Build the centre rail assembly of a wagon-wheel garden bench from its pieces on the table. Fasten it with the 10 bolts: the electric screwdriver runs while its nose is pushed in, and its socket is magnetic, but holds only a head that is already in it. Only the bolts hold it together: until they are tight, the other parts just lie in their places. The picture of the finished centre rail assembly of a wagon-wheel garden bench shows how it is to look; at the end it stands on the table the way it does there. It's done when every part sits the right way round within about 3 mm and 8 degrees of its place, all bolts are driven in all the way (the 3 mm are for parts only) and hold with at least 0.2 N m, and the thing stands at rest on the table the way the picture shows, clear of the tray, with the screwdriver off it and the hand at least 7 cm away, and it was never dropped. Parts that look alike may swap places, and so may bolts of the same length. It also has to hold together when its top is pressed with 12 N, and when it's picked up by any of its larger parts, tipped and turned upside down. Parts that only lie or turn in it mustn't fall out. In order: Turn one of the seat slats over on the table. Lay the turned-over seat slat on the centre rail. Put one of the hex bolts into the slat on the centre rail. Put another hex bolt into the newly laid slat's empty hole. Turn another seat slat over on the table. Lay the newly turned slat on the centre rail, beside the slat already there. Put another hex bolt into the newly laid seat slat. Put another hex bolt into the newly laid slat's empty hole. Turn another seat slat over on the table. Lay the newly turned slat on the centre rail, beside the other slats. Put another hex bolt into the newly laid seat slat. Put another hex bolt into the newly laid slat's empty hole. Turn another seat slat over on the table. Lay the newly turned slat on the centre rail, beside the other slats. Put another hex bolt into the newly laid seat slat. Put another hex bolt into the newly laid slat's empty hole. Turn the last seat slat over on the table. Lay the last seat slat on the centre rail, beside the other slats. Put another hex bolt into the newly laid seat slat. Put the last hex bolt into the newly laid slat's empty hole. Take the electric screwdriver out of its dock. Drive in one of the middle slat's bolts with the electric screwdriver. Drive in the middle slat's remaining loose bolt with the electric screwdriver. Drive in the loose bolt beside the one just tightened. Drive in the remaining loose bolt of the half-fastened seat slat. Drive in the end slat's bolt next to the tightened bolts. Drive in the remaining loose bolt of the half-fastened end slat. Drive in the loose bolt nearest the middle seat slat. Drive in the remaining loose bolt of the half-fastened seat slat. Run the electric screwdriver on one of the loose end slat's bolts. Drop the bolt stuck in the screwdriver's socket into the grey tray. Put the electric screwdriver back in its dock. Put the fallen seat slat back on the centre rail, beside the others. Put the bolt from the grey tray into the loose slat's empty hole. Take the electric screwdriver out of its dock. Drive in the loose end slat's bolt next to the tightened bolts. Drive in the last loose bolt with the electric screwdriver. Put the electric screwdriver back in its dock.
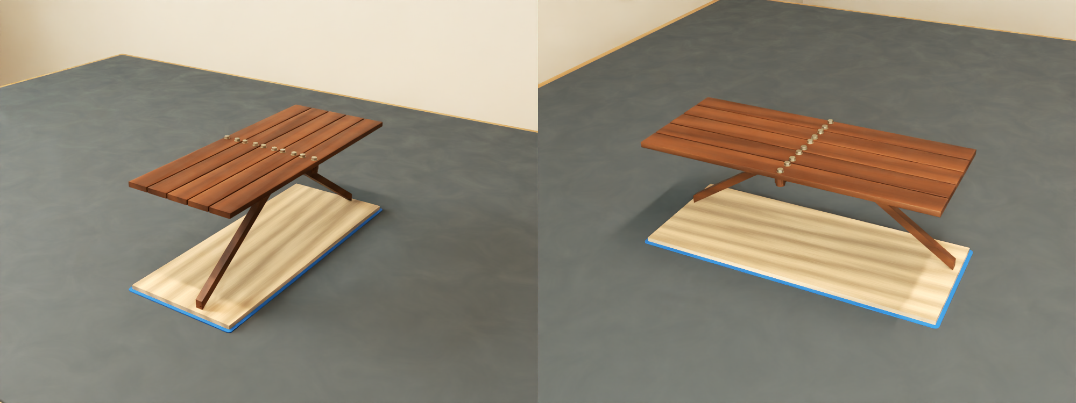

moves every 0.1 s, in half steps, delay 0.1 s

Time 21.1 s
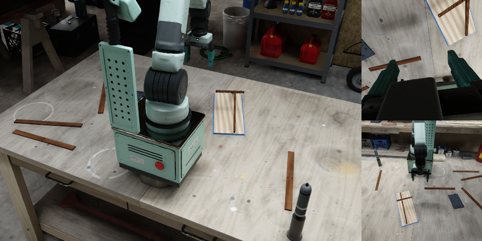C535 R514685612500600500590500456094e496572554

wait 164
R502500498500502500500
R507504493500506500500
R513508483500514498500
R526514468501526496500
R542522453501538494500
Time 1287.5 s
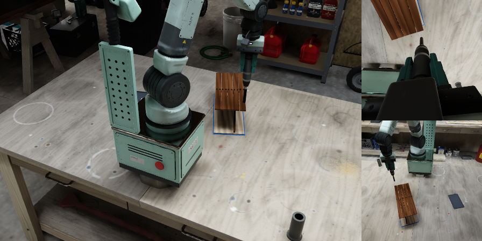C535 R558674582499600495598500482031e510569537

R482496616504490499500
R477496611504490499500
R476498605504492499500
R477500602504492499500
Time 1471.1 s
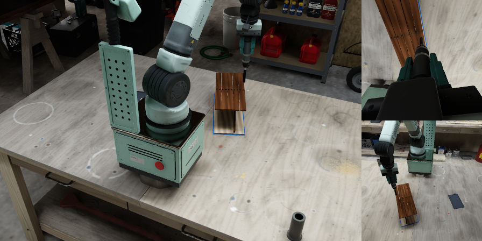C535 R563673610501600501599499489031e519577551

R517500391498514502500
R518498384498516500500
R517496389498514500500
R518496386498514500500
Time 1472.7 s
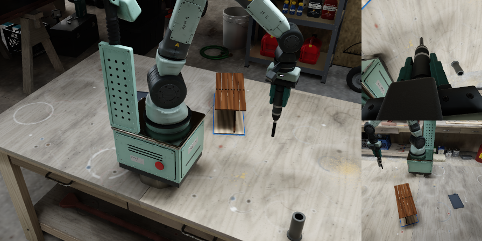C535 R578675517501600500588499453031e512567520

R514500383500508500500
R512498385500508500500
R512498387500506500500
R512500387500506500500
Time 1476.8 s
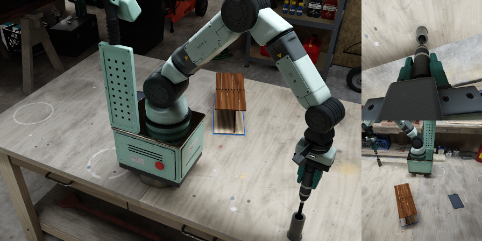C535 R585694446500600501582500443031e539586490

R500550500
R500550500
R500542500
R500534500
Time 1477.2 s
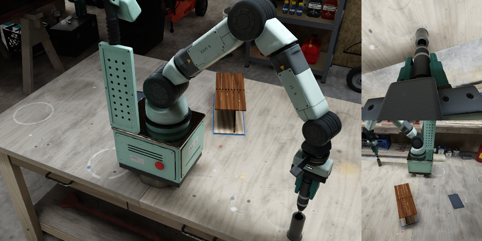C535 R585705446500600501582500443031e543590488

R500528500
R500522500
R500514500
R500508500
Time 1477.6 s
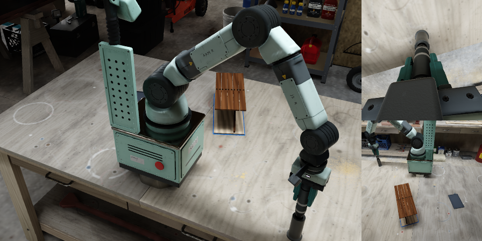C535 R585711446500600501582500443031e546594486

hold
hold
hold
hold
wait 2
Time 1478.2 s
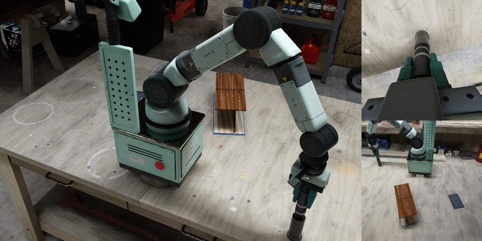C535 R585712446500600501582500443031e546594485

R500500500
R500504500
R500506500
R500504500
R500502500
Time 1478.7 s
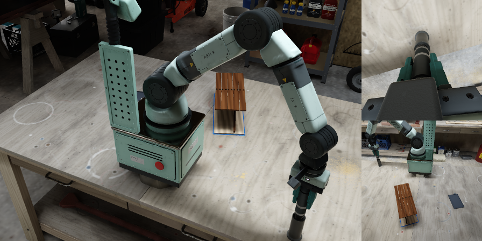C535 R585714446500600501582500443031e547595485

R500502500
R498502500
R500498500
hold
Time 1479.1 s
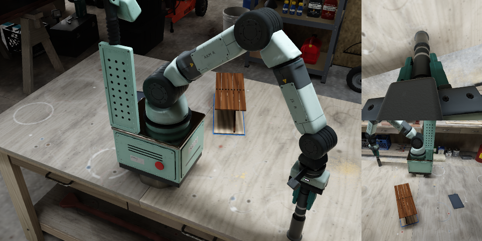C535 R585714446501600500582500443031e547595485

hold
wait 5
R498500500500500500539
hold
hold
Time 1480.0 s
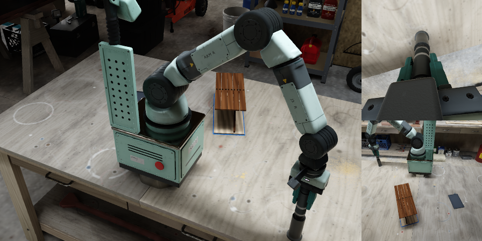C535 R585714446500600500582500443031e547595485

hold
hold
hold
R500496500
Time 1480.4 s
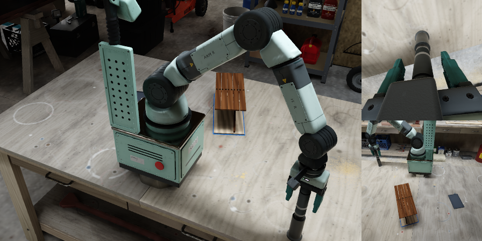C535 R585714446500600500582500443070e547595485

R500490500
R500476500
R500462500
R502442502
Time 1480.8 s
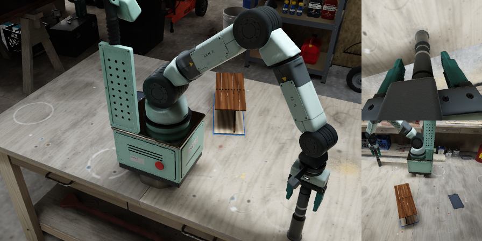C535 R585710446500600500582500443070e545593486

R502426500
R502414500
R500410498
R500418500
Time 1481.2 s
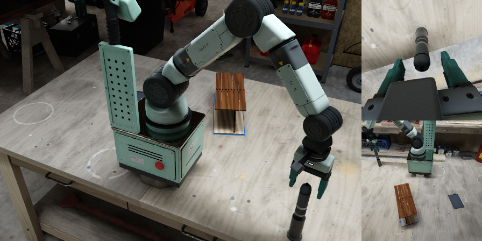C535 R585697446500600500582500443070e540587489

R500434498
R500456498
R498472498
R498484500
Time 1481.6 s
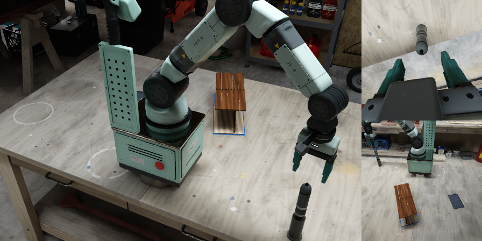C535 R585683445500600500582500443070e535582492

hold
hold
hold
hold
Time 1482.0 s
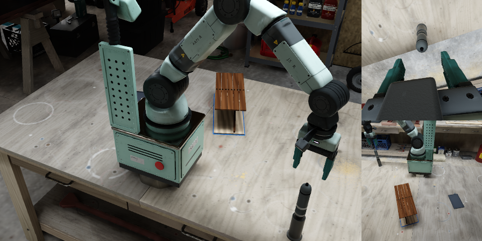C535 R585681445500600500582500443070e534581493

hold
hold
hold
hold
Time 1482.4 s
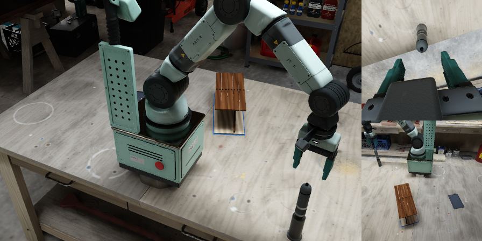C535 R585681445500600500582500443070e534581493

hold
hold
hold
hold
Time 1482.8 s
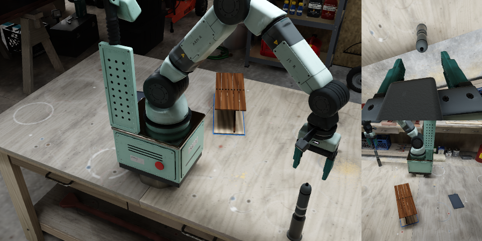C535 R585681445500600500582500443070e534581493

done
